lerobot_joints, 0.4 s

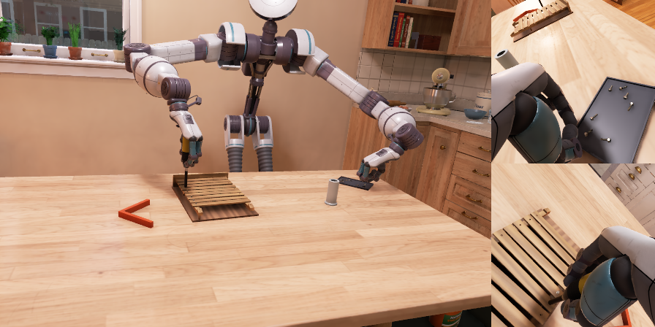R joints 88 69 -77 89 77 -51 1, 745 -497 144, -11 -10 -99, 94 32 -13, 20, tips 22 39 153, 33 78 154, 9 80 154. L joints 72 41 -56 68 100 -79 -70, 731 272 32, -18 -1 -98, -7 100 0, 0, tips 24 -49 133, 28 -64 135, 9 -55 87. Torso joints 489. Base. Camera 2050 -702 539, -91 30 -29, 29 96 8
{"right_j1.pos": 87.5, "right_j2.pos": 69.0, "right_j3.pos": -76.9, "right_j4.pos": 89.0, "right_j5.pos": 77.3, "right_j6.pos": -51.2, "right_j7.pos": 1.2, "right_grip.pos": 17, "right_thumb_x.pos": 21.9, "right_thumb_y.pos": 38.6, "right_thumb_z.pos": 152.7, "right_index_x.pos": 33.3, "right_index_y.pos": 77.7, "right_index_z.pos": 154.5, "right_middle_x.pos": 9.0, "right_middle_y.pos": 80.0, "right_middle_z.pos": 153.6, "left_j1.pos": 71.9, "left_j2.pos": 41.2, "left_j3.pos": -55.6, "left_j4.pos": 67.7, "left_j5.pos": 99.7, "left_j6.pos": -79.5, "left_j7.pos": -69.6, "left_grip.pos": 0, "left_thumb_x.pos": 24.1, "left_thumb_y.pos": -49.1, "left_thumb_z.pos": 133.0, "left_index_x.pos": 28.3, "left_index_y.pos": -64.3, "left_index_z.pos": 135.2, "left_middle_x.pos": 8.9, "left_middle_y.pos": -54.7, "left_middle_z.pos": 87.3, "t1.pos": 489.4, "forward.pos": 0.0, "left.pos": 0.0, "turn_left.pos": 0.0}

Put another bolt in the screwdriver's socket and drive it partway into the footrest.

{"right_j1.pos": 87.0, "right_j2.pos": 69.4, "right_j3.pos": -76.8, "right_j4.pos": 89.5, "right_j5.pos": 77.1, "right_j6.pos": -50.3, "right_j7.pos": 1.4, "right_grip.pos": 4, "right_thumb_x.pos": 22.2, "right_thumb_y.pos": 62.9, "right_thumb_z.pos": 144.6, "right_index_x.pos": 31.9, "right_index_y.pos": 68.8, "right_index_z.pos": 152.3, "right_middle_x.pos": 8.1, "right_middle_y.pos": 67.1, "right_middle_z.pos": 148.6, "left_j1.pos": 71.9, "left_j2.pos": 41.2, "left_j3.pos": -55.6, "left_j4.pos": 67.6, "left_j5.pos": 99.7, "left_j6.pos": -79.5, "left_j7.pos": -69.6, "left_grip.pos": 0, "left_thumb_x.pos": 23.8, "left_thumb_y.pos": -50.8, "left_thumb_z.pos": 132.1, "left_index_x.pos": 28.4, "left_index_y.pos": -63.4, "left_index_z.pos": 134.7, "left_middle_x.pos": 8.9, "left_middle_y.pos": -54.7, "left_middle_z.pos": 86.7, "t1.pos": 489.3, "forward.pos": 0.0, "left.pos": 0.0, "turn_left.pos": 0.0}
